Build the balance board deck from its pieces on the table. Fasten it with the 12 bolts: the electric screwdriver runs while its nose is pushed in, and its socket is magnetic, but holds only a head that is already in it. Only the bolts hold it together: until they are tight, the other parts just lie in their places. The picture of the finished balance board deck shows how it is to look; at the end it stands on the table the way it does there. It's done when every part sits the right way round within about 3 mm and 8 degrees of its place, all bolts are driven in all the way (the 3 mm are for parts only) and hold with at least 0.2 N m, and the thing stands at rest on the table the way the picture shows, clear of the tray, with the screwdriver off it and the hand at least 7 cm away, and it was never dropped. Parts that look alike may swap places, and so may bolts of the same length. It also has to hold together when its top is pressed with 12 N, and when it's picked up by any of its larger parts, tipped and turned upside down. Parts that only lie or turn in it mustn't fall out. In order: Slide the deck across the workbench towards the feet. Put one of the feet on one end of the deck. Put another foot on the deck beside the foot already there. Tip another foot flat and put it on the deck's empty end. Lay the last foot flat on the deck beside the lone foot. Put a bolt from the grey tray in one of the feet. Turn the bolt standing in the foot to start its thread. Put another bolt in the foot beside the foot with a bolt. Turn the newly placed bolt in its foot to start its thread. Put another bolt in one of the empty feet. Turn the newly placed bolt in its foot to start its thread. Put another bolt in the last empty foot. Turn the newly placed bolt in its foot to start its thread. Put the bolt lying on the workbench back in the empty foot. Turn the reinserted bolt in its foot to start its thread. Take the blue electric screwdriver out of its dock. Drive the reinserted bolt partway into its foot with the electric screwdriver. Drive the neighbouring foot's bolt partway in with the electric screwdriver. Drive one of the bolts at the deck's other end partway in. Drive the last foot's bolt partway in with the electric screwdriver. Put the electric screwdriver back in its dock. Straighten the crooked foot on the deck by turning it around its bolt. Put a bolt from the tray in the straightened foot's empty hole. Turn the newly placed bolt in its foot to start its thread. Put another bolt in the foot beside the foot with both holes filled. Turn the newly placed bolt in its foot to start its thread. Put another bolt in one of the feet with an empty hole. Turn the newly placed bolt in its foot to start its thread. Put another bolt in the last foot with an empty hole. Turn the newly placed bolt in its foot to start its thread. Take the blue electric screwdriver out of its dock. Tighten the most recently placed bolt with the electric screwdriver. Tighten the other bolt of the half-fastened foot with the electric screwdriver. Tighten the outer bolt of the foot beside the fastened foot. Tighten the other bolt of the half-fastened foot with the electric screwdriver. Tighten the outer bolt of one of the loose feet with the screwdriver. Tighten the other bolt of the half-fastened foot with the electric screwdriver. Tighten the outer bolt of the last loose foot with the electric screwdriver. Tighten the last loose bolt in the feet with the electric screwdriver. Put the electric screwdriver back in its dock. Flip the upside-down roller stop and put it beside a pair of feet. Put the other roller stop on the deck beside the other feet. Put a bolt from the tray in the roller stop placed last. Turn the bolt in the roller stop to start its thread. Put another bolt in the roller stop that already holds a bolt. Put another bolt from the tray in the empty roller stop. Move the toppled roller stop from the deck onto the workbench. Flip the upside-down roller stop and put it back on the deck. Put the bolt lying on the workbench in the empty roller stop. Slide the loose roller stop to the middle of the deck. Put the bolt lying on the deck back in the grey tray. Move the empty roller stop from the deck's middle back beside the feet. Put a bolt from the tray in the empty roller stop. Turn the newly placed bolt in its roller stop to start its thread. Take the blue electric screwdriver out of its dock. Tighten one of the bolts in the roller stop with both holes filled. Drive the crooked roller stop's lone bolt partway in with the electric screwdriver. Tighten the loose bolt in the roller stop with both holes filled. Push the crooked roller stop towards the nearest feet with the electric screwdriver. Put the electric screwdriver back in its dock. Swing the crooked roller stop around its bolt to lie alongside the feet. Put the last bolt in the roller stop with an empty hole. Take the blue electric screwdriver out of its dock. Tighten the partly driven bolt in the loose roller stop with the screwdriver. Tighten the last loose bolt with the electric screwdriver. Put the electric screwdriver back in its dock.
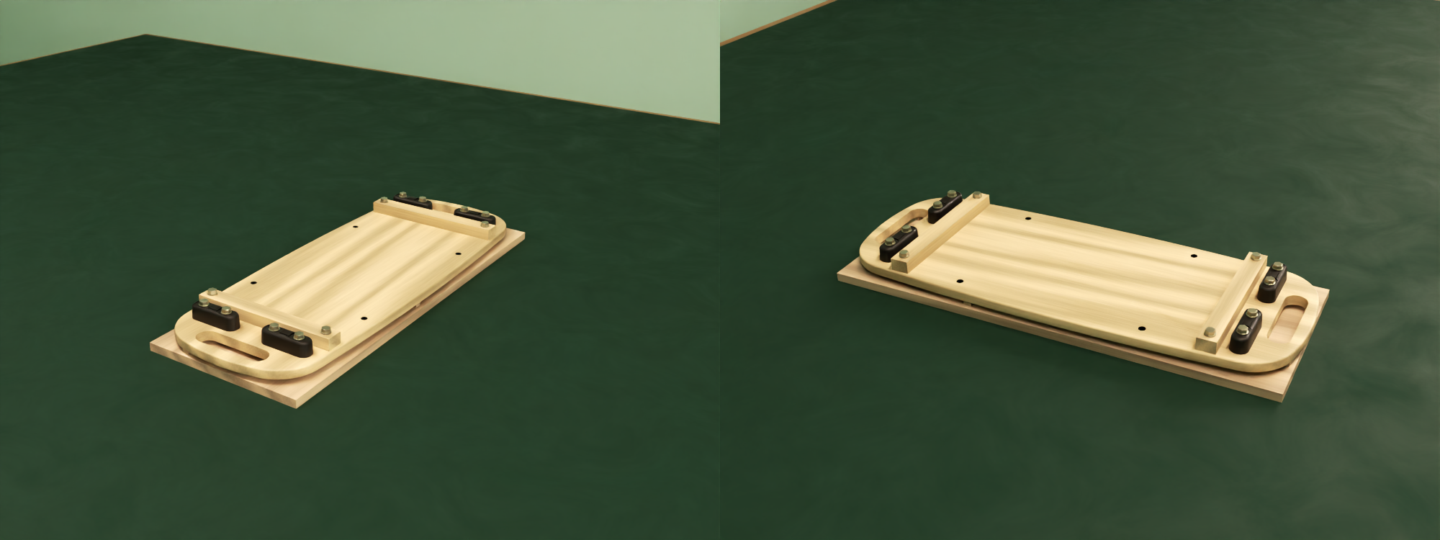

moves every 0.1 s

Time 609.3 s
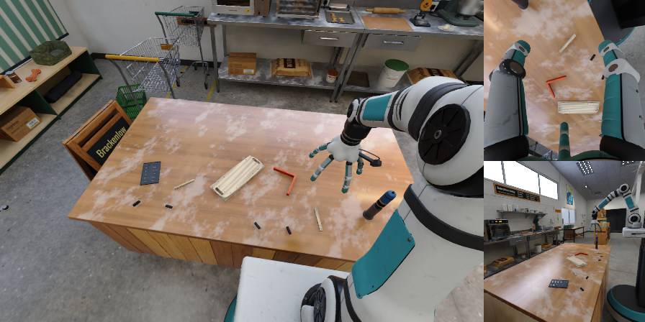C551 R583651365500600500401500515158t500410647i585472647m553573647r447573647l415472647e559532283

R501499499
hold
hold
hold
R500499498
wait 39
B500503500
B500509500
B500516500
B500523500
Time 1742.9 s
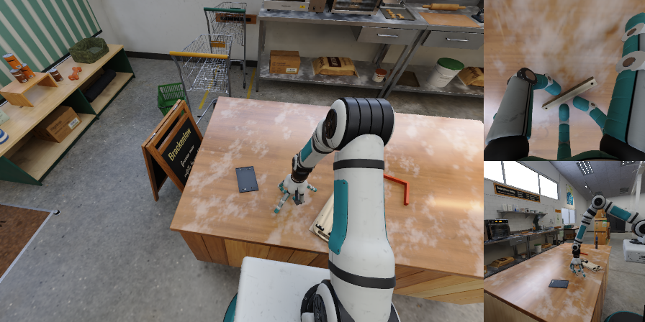C551 R558720375500600500451500587028t500478633i612464630m513518633r487518632l389464631e555567328

hold
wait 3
R500496499
R500491499
R498488498
R493488496
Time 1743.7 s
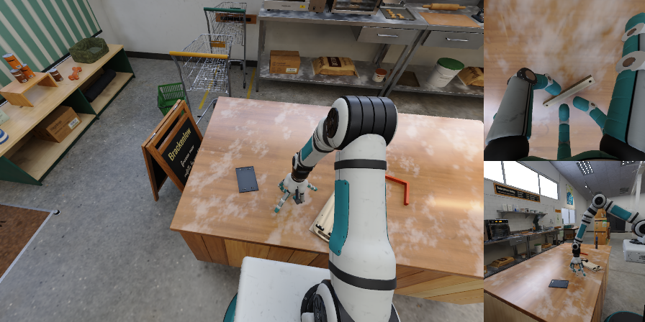C551 R558718375500600500451500587028t500478633i612464630m513518633r487518632l389464631e555564326

R490490496
R494494497
hold
R501499500
hold
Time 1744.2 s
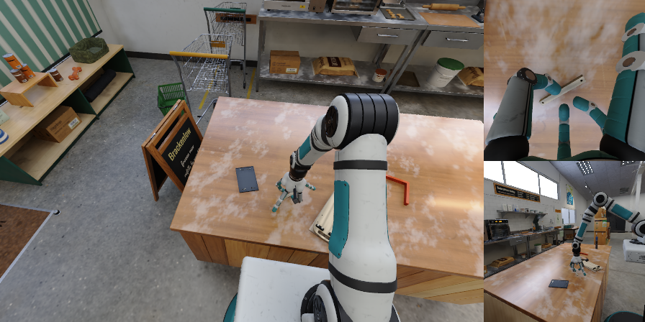C551 R555715374500600500451500587028t500478633i612464630m513518633r487518632l389464631e553562325

hold
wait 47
R502503501
R506510506500501500500
R507514508500502500500
R504513505
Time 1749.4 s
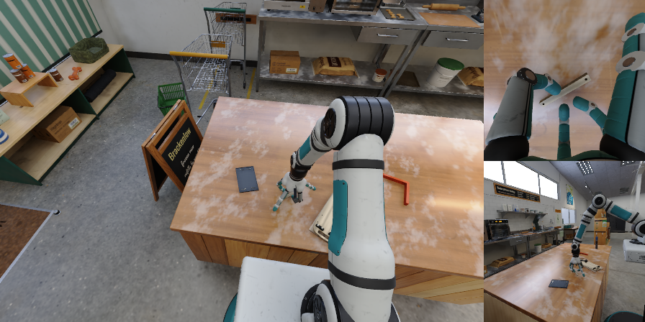C551 R557718376500600500452500588028t500478633i612464630m513518633r487518632l389464631e555566327

R501510501
R501509499
R501507499
hold
hold
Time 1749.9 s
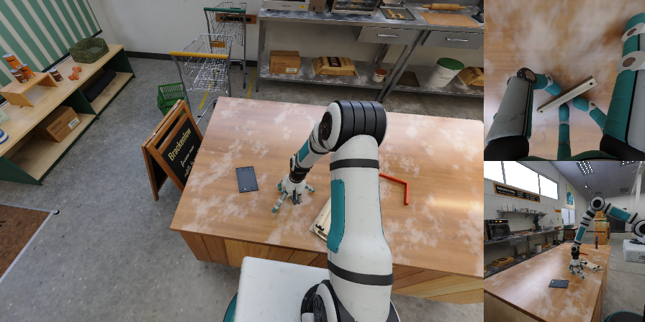C551 R557723377500600500453500588028t500478632i612464630m513518632r487518632l389464631e555570330

Rt500501500m499499500r501499500l499500498
Rt500505500m497497500r503497500
hold
Rt500505500m497496500r503496500
Rt500504500m497496500r503496500
Rt500504500m497496500r503496500
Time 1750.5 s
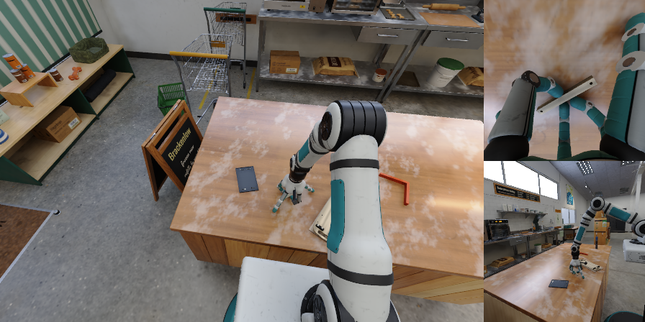C551 R557723377500600500453500588017t500484632i612464630m510514632r490514632l391465633e555570330

Rt500505500m497496500r503496500
Rt500505500m497496500r503496500
Rt500501499m500499499r500499499
Rt500502497i498501502m499498497r502498497l498499498
Rt500503496i494502505m498497496r502497496l501500501
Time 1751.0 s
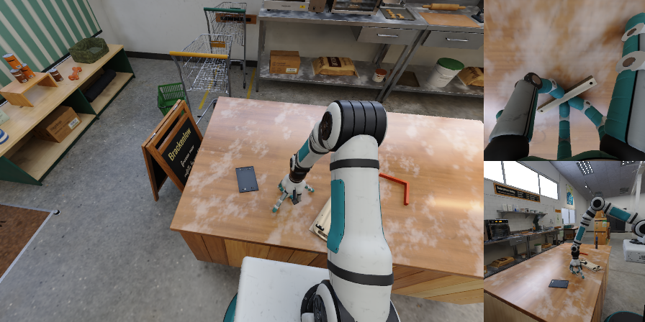C551 R557723377500600500453500588012t500486633i612464630m508512633r492512633l391465633e555569330

Rl504501504
Rt500504498i494502505m498497498l506502505
Ri494502505l507502505
Ri494502505r501496498
R502492497i494502505l507502505
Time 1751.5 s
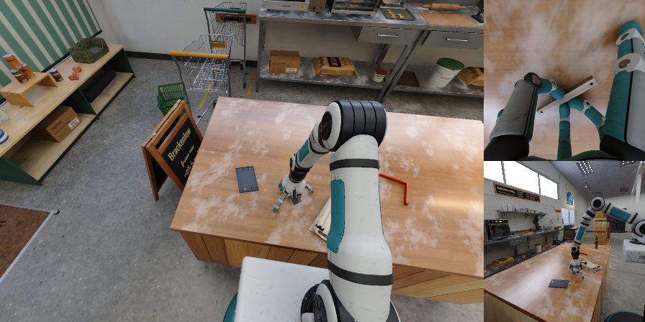C551 R557723377500600500453500588011t500487632i607465634m508512632r492512632l394465635e555569330

R505481494i494502505
R510473488501502500500i494502504m499496498l506502504
R515469482500504500500i494502504l506502504
R521474474500514500500l506502504
R526484469500527500500i495501503l505502503
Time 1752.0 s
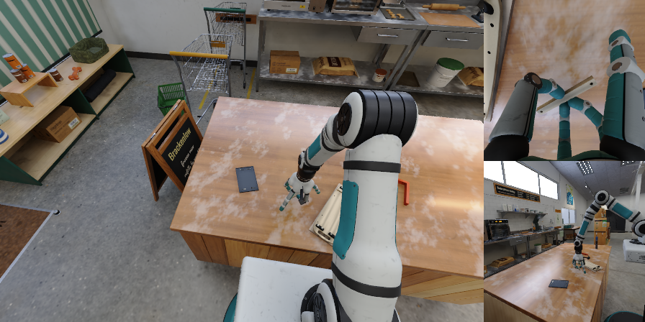C551 R563710369500600501461499592011t500487632i598468641m508512632r492511632l403468642e558558321

R528493465500538500500i496501502
R528497463499543500500
R529499462499544500500i497501501l502500501
R530500462500544500500i497501501l502500501
R529503464500539500500i497501502
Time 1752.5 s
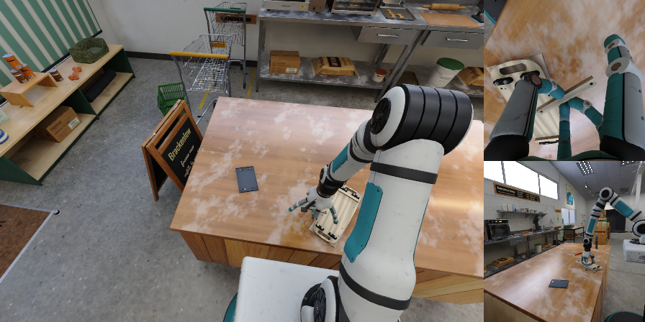C551 R579709350500600500537500593011t500487632i592470644m508511632r492511632l407470644e568551313

R528505466500531500500i497501501
R524508470500519499500
R520510475
R513509482499501500500
R509505488
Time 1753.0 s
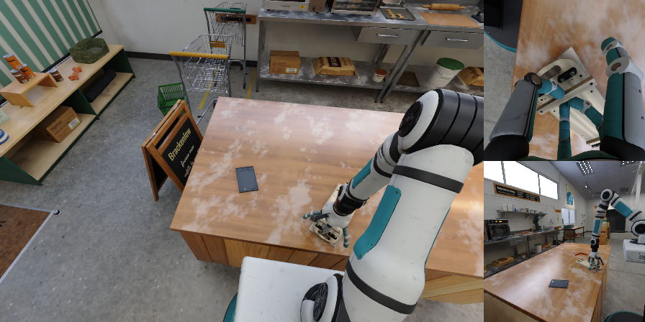C551 R590713336500600500564500577011t500487632i589471645m508511632r492511632l408470644e578553310

R505501493
R501500497
hold
hold
hold
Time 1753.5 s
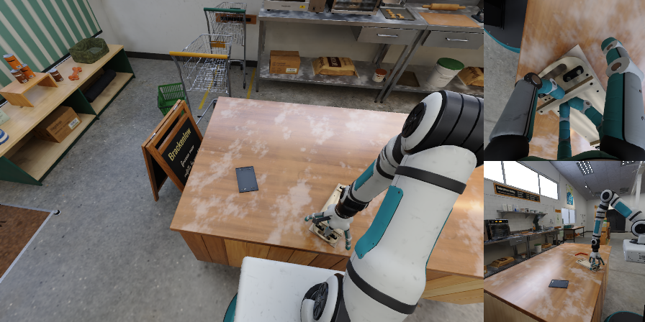C551 R591714334500600500564500577011t500487632i589471645m508511632r492511632l408470644e579553310

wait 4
Rm500496497
hold
hold
R500500499
R500505499r500496498
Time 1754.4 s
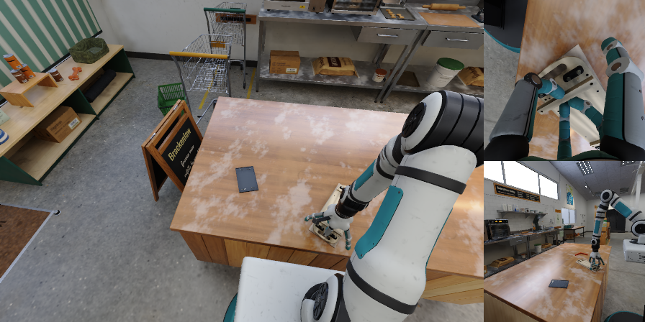C551 R591714334500600500564500577011t500487632i589471645m508511632r492511632l408470644e579553310

R500510500
R500510501501500500500
R500506501
R500503499
hold
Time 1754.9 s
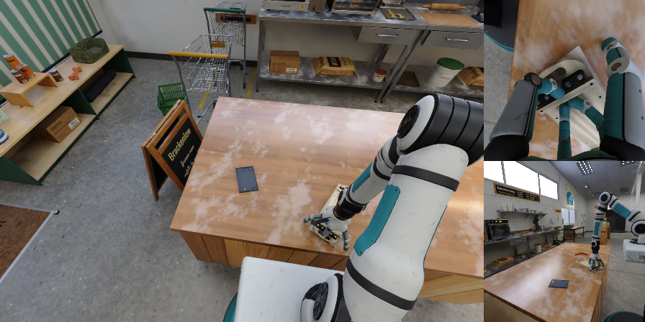C551 R591718334500600500564500577011t500487632i589471645m508511632r492511632l408470644e580556313

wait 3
Rm500496498
R500500500
R500502500
hold
R500501499
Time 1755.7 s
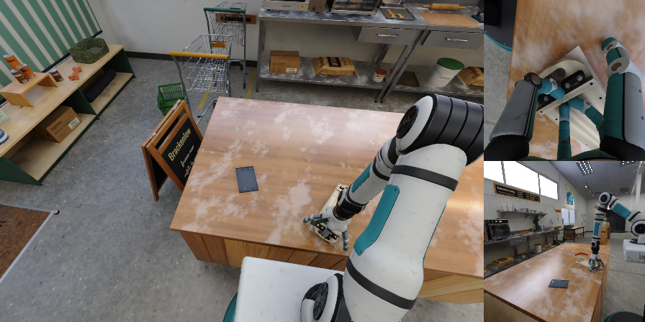C551 R591719335500600500564500577011t500487632i589471645m508511632r492511632l408470644e580557313

hold
hold
Rm499497498r501497498
hold
Rt500501499i502500500m498499499r502499499l499500499
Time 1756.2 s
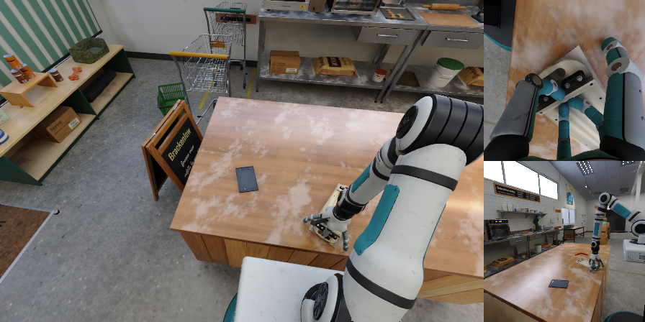C551 R591719335500600500564500577008t500489631i589471645m508510631r492510632l408470644e580557313

Rt500498501i509497495m500501500r500501500l491498495
Rt500494502i517495490m502504501r498504501l484495489
Rt500492502i517494488m503505501r496505501l483495488
Rm503505501r497505501l486495489
Ri509497492
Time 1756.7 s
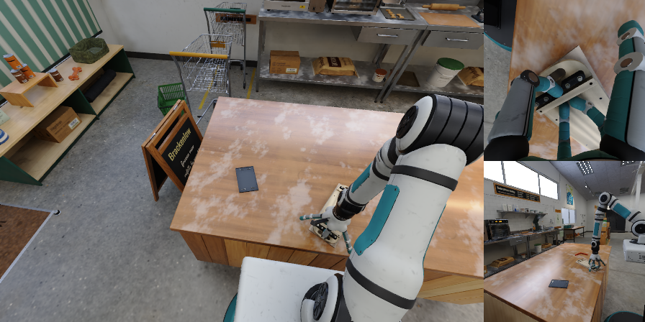C551 R591719335500600500564500577019t500482632i607465633m510514632r490514632l390464631e580557313

Rt500498501i505498496r499502501
hold
R500497499i502499499
R500491499
R500486499500502500500t500497500m502502500r498503500
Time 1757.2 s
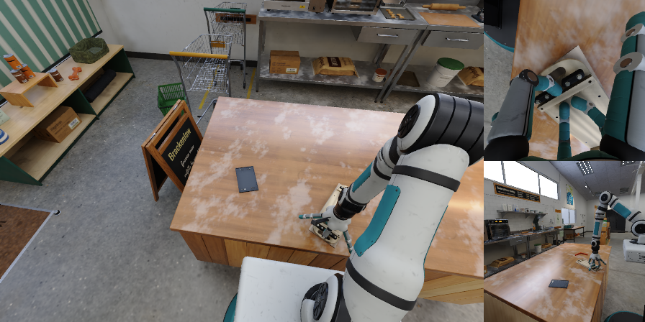C551 R591717335500600500564500577022t500481633i613463629m511515632r489515633l387463629e580556312

R500484499500505500500
R500486498500514500500
R499489497500526500500m501501500r499501500
R499491496500535500500
R499491496500539500500
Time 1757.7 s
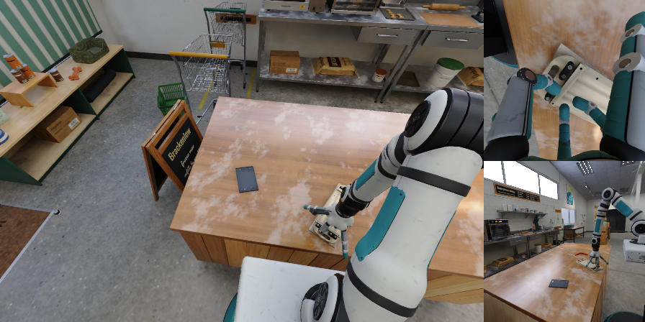C551 R591710334500600500590500543028t500478633i613463629m513517632r487518633l387463629e577550308

R499491497500537500500
R499493498500533500500
R499495498500527500500
R500496498500518500500
R500497499500510500500
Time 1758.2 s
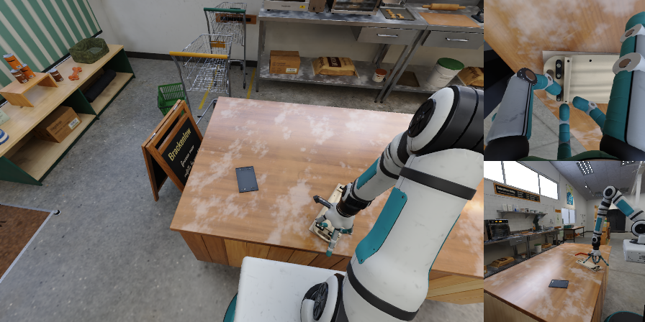C551 R590708333500600500600500496028t500478633i613463629m513517632r487518633l387463629e576548305

hold
hold
hold
hold
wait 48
R493499505500489500500t500501500m499500500r501499500
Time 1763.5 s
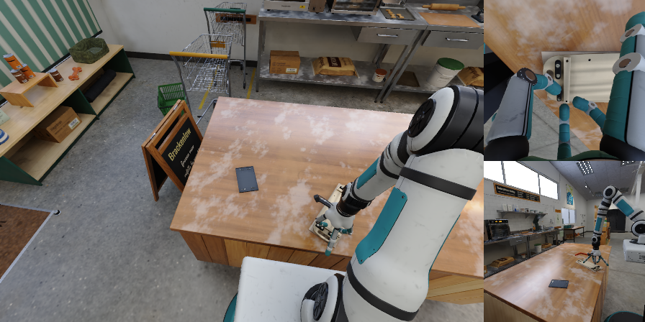C551 R590707333500600500600500493028t500478633i613463629m513517632r487518633l387463629e576548305

R482499516500471500500t500505498i499501501m497497498r503496498l502501501
R474499524500459500500t500509494i496502504m495493495r505493495l504502504
R471500526500456501500t500512491i494502505m493490492r507490492l506502505
R472500527500457501500t500498502i501500499m501501502r499501502l498499498
R473500527500457501500i503499497r497504504l497499497
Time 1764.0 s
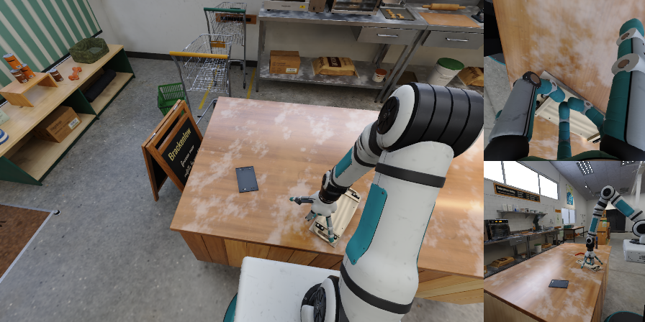C551 R576708347500600499576500565013t500486629i609465632m509512629r491512629l391464632e567550311

R473500527500456501500t500492506
R472500526501456500500
R472500526501457500500
R473500525500457501500
R474499526500457501500
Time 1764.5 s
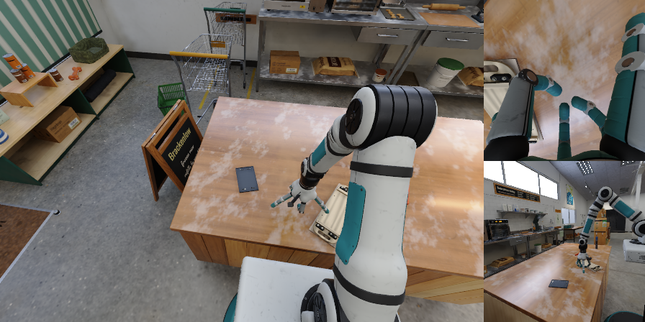C551 R562708360501600500512500599023t500480632i612464629m512516633r489516632l388464629e557553316

R474499526500456501500
R473499526500456500500
R472500527501457500500
R472500526500457501500
R473499526500456501500
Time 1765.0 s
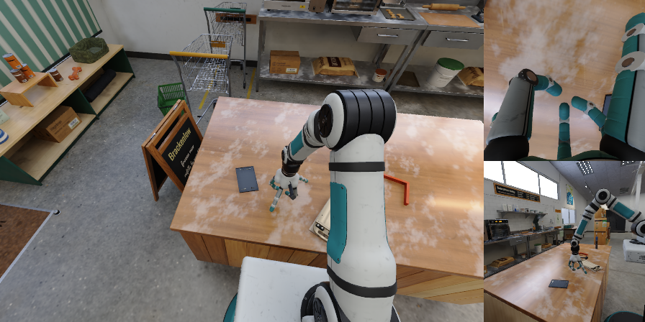C551 R547708374501600500436501577023t500480632i612464629m512516633r489516632l388464629e549558322

R474499526501456501500
R474500526501457500500
R474501526500457500500
R473500526500456500500
R473499527500456501500
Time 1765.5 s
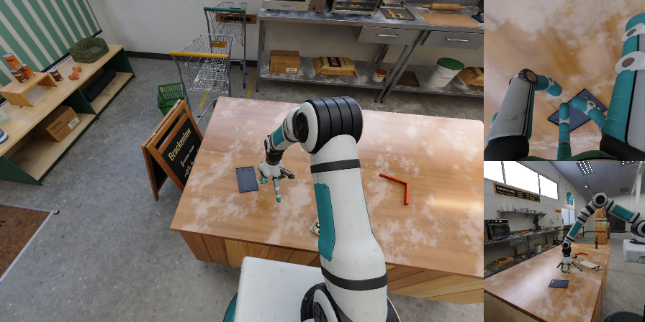C551 R531708390501600500400501496023t500480632i612464629m512516633r489516632l388464629e541566326

R473499528501456501500
R474500527501458501500
R473501526500460500500
R475504525500468500500
R477509523501477501500
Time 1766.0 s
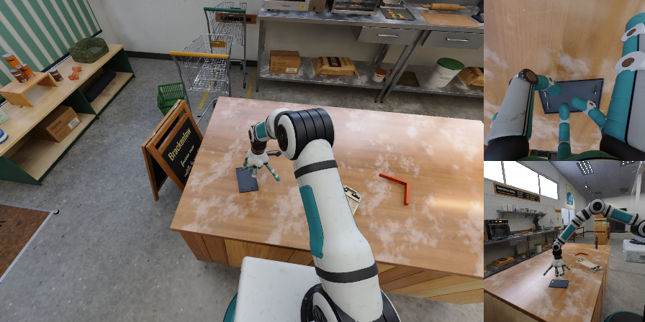C551 R517710405500600500426500433023t500480632i612464629m512516633r489516632l388464629e534577332

R480513519501487501500
R482515516
R487513511
R492508507
R496503503
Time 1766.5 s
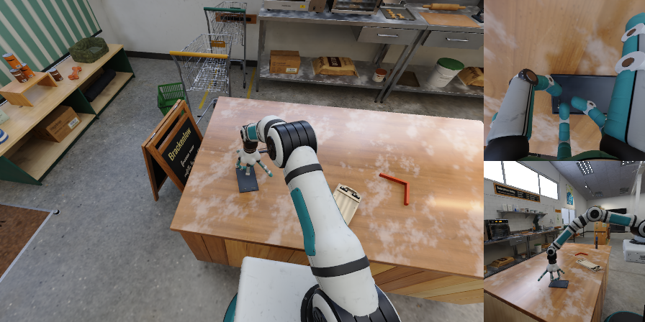C551 R509717412500600500431500427023t500480632i612464629m512516633r489516632l388464629e529589335

hold
hold
hold
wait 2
R501501500
R501507500500499500500
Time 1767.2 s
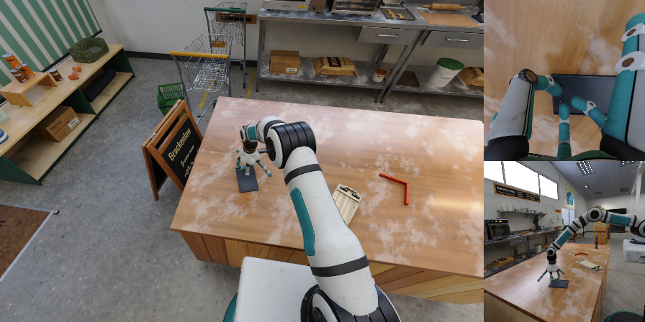C551 R509717413500600500431500428023t500480632i612464629m512516633r489516632l388464629e529590336

R501510500
R501508500
R500505498
R498502496
R496501495
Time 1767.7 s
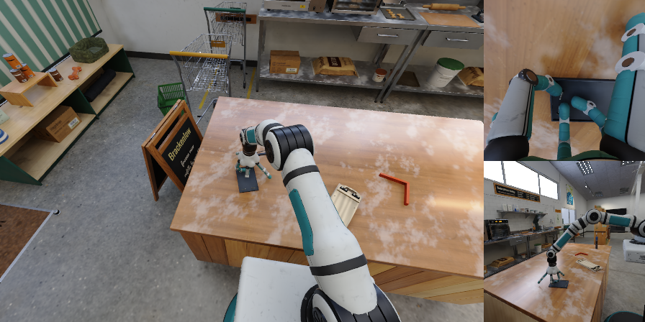C551 R508722412500600500432500427023t500480632i612464629m512516633r489516632l388464629e529593337

R496500494
R496499494
R496498495
R497497495
R499494496
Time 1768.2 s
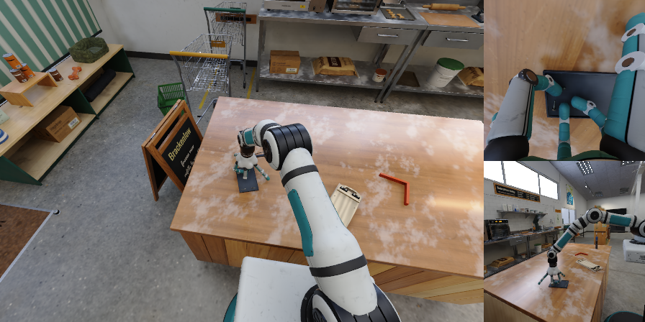C551 R506721410500600500432500427023t500480632i612464629m512516633r489516632l388464629e527591336

R500490498
R501486499
R501487499
R501492499
hold
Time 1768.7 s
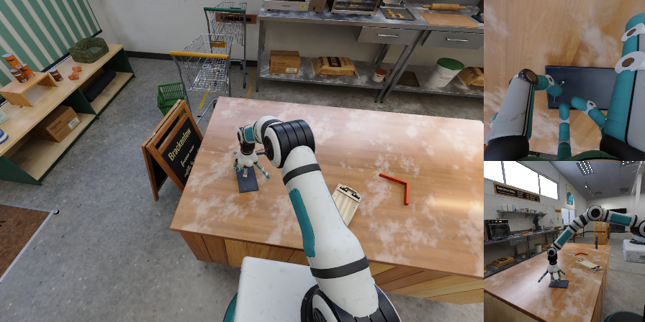C551 R506717410500600500432500427023t500480632i612464629m512516633r489516632l388464629e528588335

R501499500
hold
hold
R501493499
R501482500
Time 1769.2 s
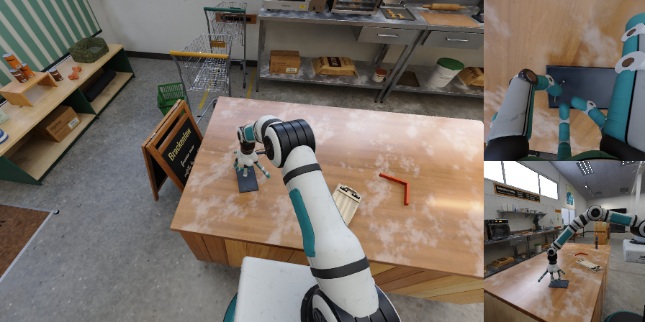C551 R506715410500600500432500427023t500480632i612464629m512516633r489516632l388464629e528587334

R502477501500507500500t500503500m498497500r502498500
R503480501500518500500t500504498i499500501m497496498r503497498l501500501
R503487501500529500500t500511492i495502505m494491493r506491493l505502504
R503494501500537500500t500516487i494502505m490487488r509487488l506502505
R503498501500541500500t500512491i494502505m493490491r507490491l506502505
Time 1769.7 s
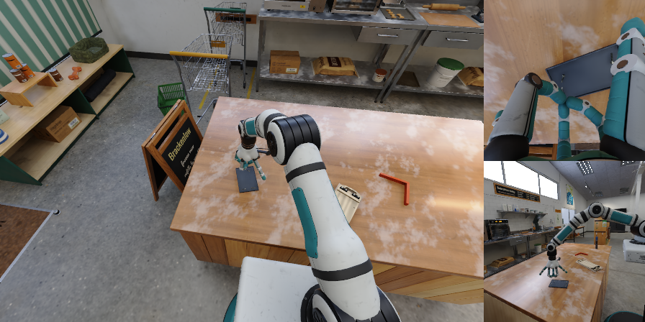C551 R507708411500600500406500466001t500493624i608465634m507506626r493507626l392465633e529582333

R503499501500543500500t500493507i504499496m503506505r497505505l496499497
R502499501500543500500
R502500502500542500500
R502504502500534500500
R503512501500520500500
